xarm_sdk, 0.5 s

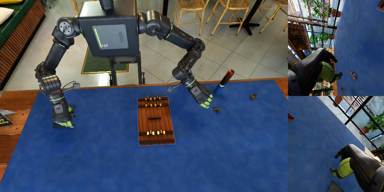R 463 -219 132, 0 0 -100, 98 18 0, 23, tips 16 20 124, 15 74 126, 7 43 74, -10 40 66, -21 39 59. L 398 485 145, -1 68 -74, -97 -20 -16, 23, tips 15 -20 124, 15 -73 125, 7 -44 74, -10 -40 66, -21 -39 59. Base. Camera 769 155 824, -53 0 -85, 4 100 -2
right.set_servo_cartesian([463.4, -219.1, 132.5, -179.9, -0.2, 100.1])
right.set_gripper_position(205)
right.move_thumb(15.5, 20.3, 124.4)
right.move_index(15.3, 73.5, 125.6)
right.move_middle(6.6, 43.3, 74.5)
right.move_ring(-9.6, 40.4, 66.3)
right.move_little(-21.3, 39.4, 59.4)
left.set_servo_cartesian([398.1, 484.9, 145.3, -167.5, 41.1, -70.2])
left.set_gripper_position(203)
left.move_thumb(15.0, -20.2, 124.0)
left.move_index(15.5, -72.7, 125.3)
left.move_middle(6.7, -43.6, 73.9)
left.move_ring(-9.7, -40.2, 66.0)
left.move_little(-21.0, -38.9, 59.5)
base.move(0.0, 0.0, 0.0)

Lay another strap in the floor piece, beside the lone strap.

right.set_servo_cartesian([463.5, -219.1, 132.4, -179.9, -0.2, 100.1])
right.set_gripper_position(203)
right.move_thumb(15.6, 20.4, 124.4)
right.move_middle(6.6, 43.3, 74.6)
right.move_ring(-9.6, 40.4, 66.4)
right.move_little(-20.8, 39.4, 58.5)
left.set_servo_cartesian([396.7, 501.3, 129.3, -167.5, 41.1, -70.2])
left.set_gripper_position(137)
left.move_thumb(15.1, -25.5, 124.0)
left.move_index(15.5, -66.9, 125.3)
left.move_middle(6.7, -43.6, 73.4)
left.move_little(-20.8, -38.9, 59.5)
base.move(-0.1, 0.0, 0.0)
